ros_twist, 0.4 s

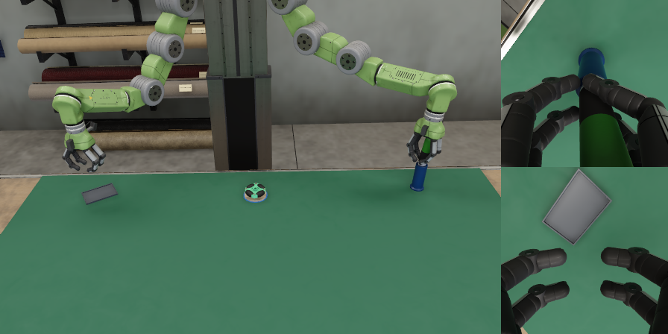R 469 -501 142, 0 0 -100, 31 95 0, 30, tips 18 -23 131, 18 23 131, -18 23 131, -18 -23 131. L 421 637 122, 4 -10 -99, 72 70 -4, 2, tips 21 5 142, 18 -12 146, -18 -11 145, -18 12 146. Base. Camera 1722 96 963, -83 -3 -55, -1 100 -3

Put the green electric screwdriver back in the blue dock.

right_twist: {linear: {x: -0.001, y: -0.001, z: 0.000}, angular: {x: 0.00, y: 0.00, z: 0.00}}
right_gripper: {position: 0.030}
right_thumb: {thumb_x: 0.000, thumb_y: 0.000, thumb_z: 0.000}
right_index: {index_x: 0.000, index_y: 0.000, index_z: 0.000}
right_middle: {middle_x: 0.000, middle_y: 0.000, middle_z: 0.000}
right_ring: {ring_x: 0.000, ring_y: 0.000, ring_z: 0.000}
left_twist: {linear: {x: -0.001, y: -0.001, z: 0.001}, angular: {x: 0.00, y: 0.00, z: 0.00}}
left_gripper: {position: 0.033}
left_thumb: {thumb_x: -0.003, thumb_y: 0.029, thumb_z: 0.003}
left_index: {index_x: 0.000, index_y: -0.002, index_z: 0.000}
left_middle: {middle_x: 0.000, middle_y: -0.004, middle_z: -0.001}
left_ring: {ring_x: 0.000, ring_y: 0.014, ring_z: 0.001}
cmd_vel: {linear: {x: 0.000, y: 0.000}, angular: {z: 0.000}}
